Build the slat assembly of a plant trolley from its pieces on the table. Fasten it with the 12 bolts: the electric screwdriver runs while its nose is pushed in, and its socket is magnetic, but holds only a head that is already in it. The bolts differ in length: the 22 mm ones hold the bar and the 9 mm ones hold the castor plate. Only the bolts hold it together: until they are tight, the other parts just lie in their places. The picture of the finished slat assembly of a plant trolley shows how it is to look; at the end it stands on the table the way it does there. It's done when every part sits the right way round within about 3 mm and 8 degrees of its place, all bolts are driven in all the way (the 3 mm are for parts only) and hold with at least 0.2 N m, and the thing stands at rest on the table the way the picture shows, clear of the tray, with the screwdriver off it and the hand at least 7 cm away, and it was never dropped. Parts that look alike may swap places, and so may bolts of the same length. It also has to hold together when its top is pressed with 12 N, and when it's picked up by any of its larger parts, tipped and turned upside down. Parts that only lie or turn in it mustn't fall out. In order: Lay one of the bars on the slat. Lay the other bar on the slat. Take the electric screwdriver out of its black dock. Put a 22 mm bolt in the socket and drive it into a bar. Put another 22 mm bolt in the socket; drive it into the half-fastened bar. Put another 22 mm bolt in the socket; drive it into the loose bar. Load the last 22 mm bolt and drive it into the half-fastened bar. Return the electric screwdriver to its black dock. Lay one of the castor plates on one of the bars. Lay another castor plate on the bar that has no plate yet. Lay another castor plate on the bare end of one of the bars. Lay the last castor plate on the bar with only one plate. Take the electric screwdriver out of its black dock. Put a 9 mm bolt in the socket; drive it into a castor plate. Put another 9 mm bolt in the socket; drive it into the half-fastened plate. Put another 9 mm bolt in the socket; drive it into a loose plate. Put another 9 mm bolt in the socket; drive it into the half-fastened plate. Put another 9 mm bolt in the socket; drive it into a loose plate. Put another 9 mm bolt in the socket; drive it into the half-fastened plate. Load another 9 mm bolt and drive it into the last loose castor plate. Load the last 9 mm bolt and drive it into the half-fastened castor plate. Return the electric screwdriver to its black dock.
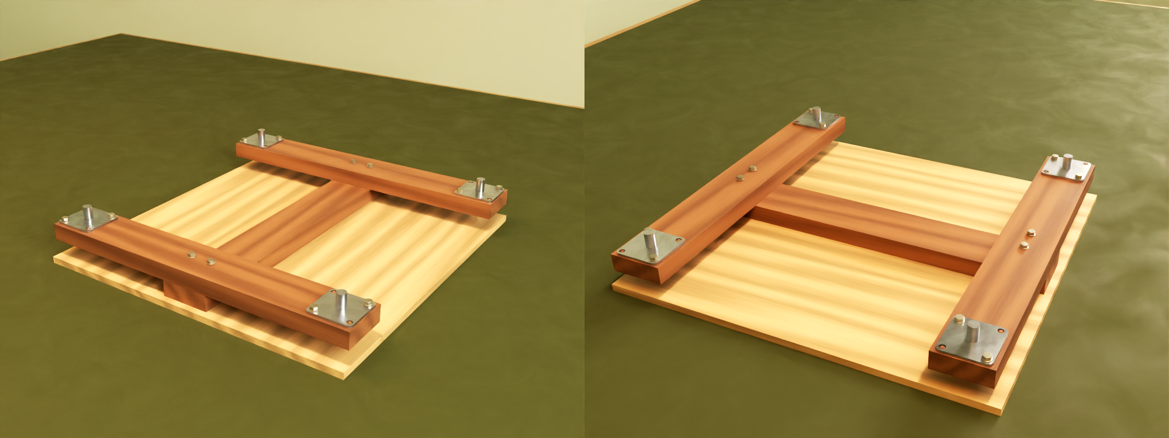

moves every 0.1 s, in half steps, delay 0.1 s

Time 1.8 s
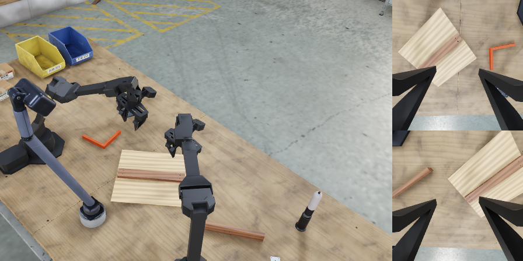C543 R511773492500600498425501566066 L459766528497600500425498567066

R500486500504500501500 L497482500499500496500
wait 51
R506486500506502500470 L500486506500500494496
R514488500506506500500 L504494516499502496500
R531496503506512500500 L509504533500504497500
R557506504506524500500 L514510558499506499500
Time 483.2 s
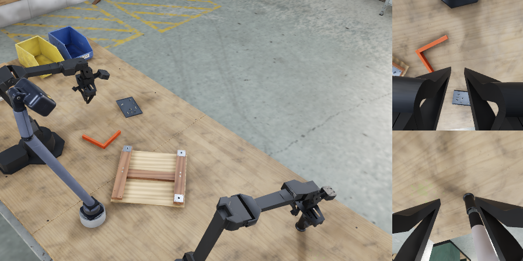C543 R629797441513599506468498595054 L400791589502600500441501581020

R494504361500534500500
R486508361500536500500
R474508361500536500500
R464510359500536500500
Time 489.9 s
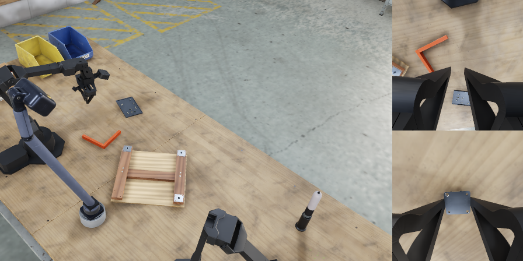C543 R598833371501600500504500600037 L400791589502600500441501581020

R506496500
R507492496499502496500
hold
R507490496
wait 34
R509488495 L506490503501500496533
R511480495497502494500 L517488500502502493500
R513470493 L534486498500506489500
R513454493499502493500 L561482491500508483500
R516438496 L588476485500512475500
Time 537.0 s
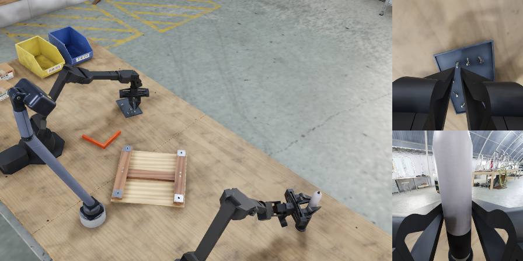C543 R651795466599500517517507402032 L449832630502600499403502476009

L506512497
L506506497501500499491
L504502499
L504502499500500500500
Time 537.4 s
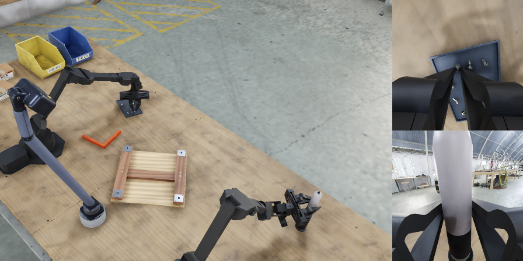C543 R651795466599500517517507402032 L449834630502600499403502476009

hold
hold
hold
hold
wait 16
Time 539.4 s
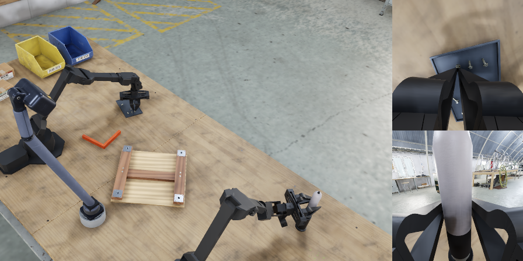C543 R651795466599500517517507402032 L449834630502600499403501476002

hold
hold
hold
hold
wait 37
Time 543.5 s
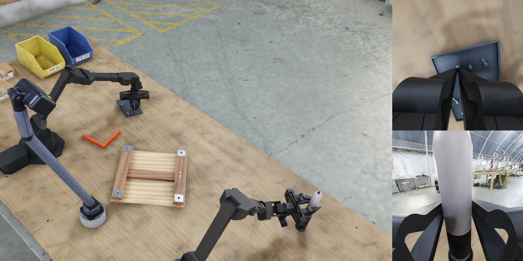C543 R651795466599500517517507402032 L449834630502600499403501476002

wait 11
R499468504 L504498499
R499456504506500492500 L510478502504500496500
R498444507506500489500 L514456506504502493500
R500432508507500487500 L515440507506502492500
R500422511 L517424506
R500410511509500486500 L523410498504504487500
R498396510 L529402481499506484500
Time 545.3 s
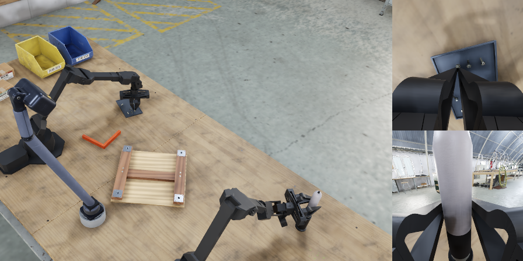C543 R651794466599500517517506402032 L449831629501600498403501476002

R500382506 L534412445489508483500
R501368504 L537424412481508480500
R500354503 L543436381471510475500
R497342503 L544448364464510474500
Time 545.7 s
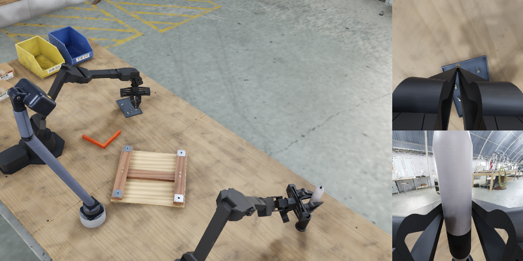C543 R651787466599500517517506402032 L453824621507599490403504478002

R491338505 L544452355460510472500
R486338517509498486500 L541450352458508471500
R475344535510494485500 L540442351457506469500
R465354556512490483500 L538434349455504468500
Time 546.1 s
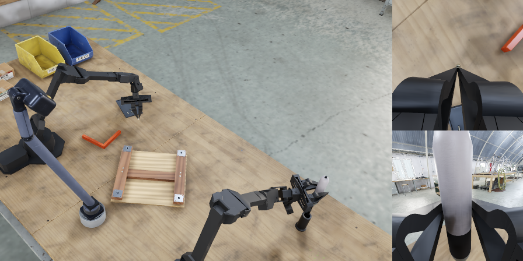C543 R651770468599499517517506402032 L459821595518591463403512481002

R453374581509488483500 L531428351454502469500
R444392598507486482500 L524424352454500469500
R431400608507484482500 L518416352451498469500
R422402612510484482500 L518410352451496469500
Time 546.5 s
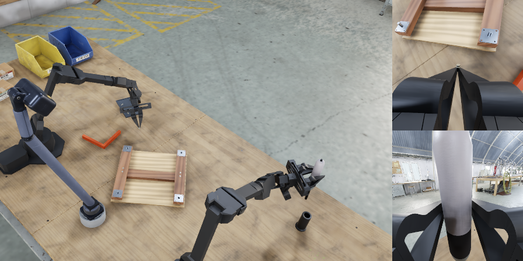C543 R645761480597495523523505403032 L462815575528577443404518478002

R416406612510484482500 L517404353448492469500
R412410610510486485500 L514398356445490469500
R403412607510486485500 L510392360443486469500
R398412604512486486500 L505386367437480469500
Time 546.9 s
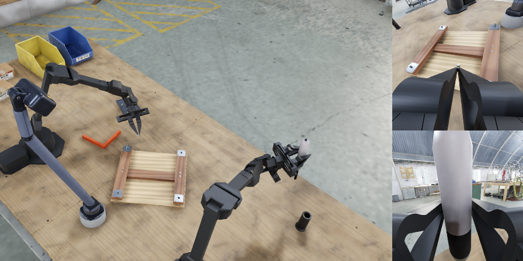C543 R630752500594489532533505406032 L464802549541549423409523466002

R393412600512484486500 L499380378433474470500
R392414596512484489500 L492376391430466473500
R388416586512486489500 L483380413428458477500
R383418577511486492500 L477390436428452480500
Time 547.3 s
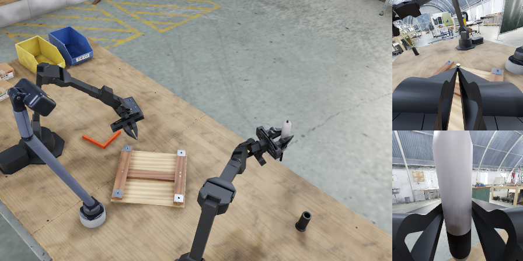C543 R616745514591485540541506409032 L464789533556518419417518447002

R373420570511486492500 L478410463437450486500
R367422567513486493500 L486430483448452492500
R364424564511486495500 L503448492460462496500
R365424558513484496500 L520462489473472498500
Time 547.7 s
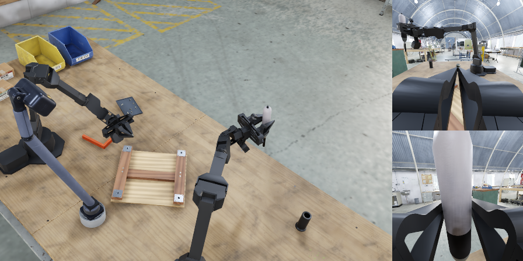C543 R594739528587482547549506413032 L462777526577489437436499423002

R363426548511484497500 L530466485483484497500
R362428538510484499500 L530464482489492497500
R361430531510486499500 L527454485494496494500
R359434527508484500500 L520448489497498491500
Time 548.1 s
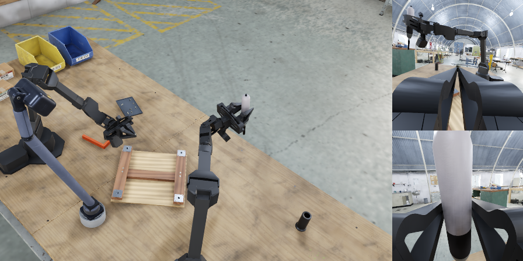C543 R572733537582483554556507418032 L466775523581485444442492419002

R357436521510484502500 L511450492
R357438516508484503500 L504454493
R354438507508484503500 L500456494
R353440500507482504500 L499460496
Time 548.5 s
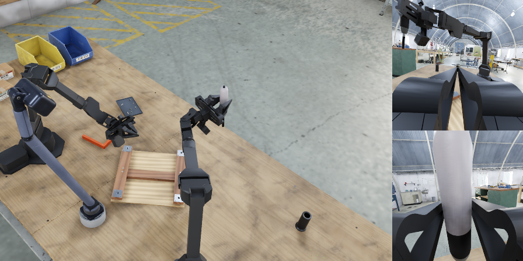C543 R552730541578484561562508422032 L467773523582485444443492418002

R352440493507482504500 L499468499499502493500
R352442484506480506500 L499472501499500493500
R355446479504480504500 L499474501
R358450476503480506500
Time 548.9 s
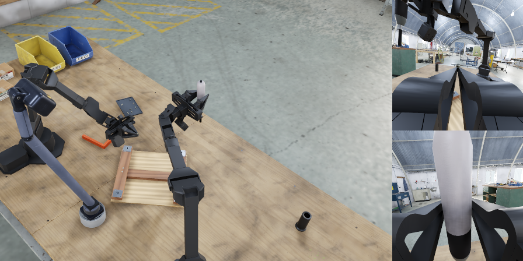C543 R529727542572487569570509429032 L467773522581486444442492419002

R360454473503480506500
R362454469501480507500
R361450462501480507500
R361448454500480508500
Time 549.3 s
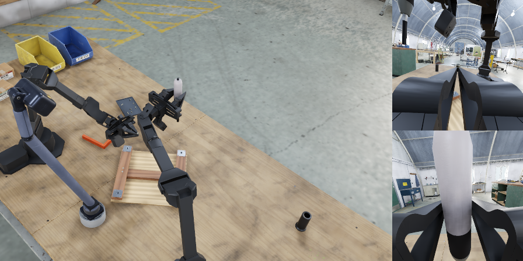C543 R503725539563492578578508438032 L467773523582485444443492419002

R362450446500478508500
R370454442498478507500
R387458443498480507500
R410460447501482507500
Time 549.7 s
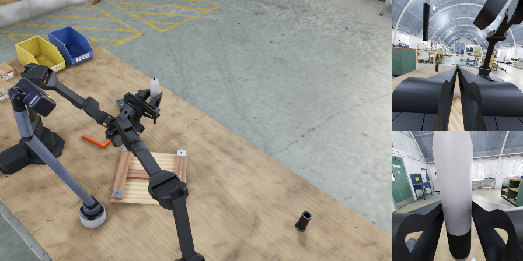C543 R483724533554498584584507446032 L467773523582485444443492419002

R444456454504488507500
R475452457507492507500
R498446466
R509444472
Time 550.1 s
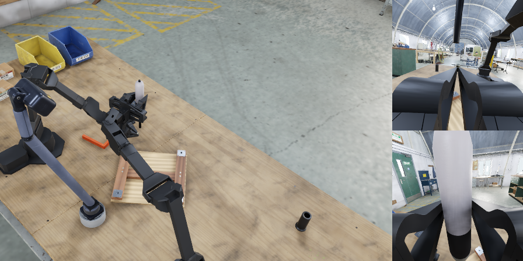C543 R471724528548501588588507452032 L467773523582485444443492419002

R515442475511500506500
hold
R515446480
R514450483510500504500
R513452485
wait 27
L500470503
R514452483 L500460503
R516452485 L501450504
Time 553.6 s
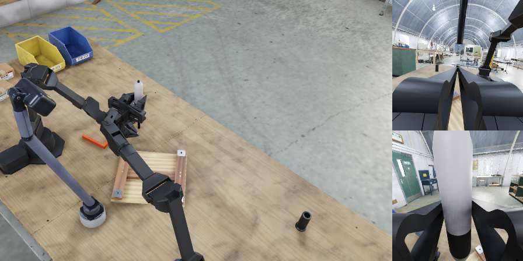C543 R471724528548501588587507452032 L467773523582486444443492419002

L501438504499500490500
L501430504
L501432504
L501434504
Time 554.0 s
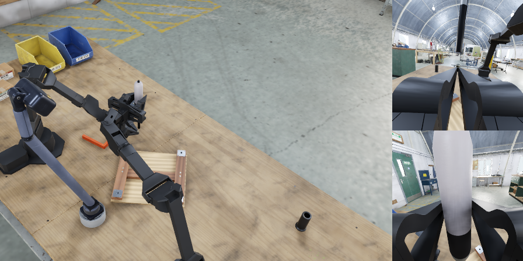C543 R471724528548501588587507452032 L467769522581485444442492419002

R513454485 L500440503
R512454486 L500446503500500489500
R512458486508500503500 L500448503
L497452503
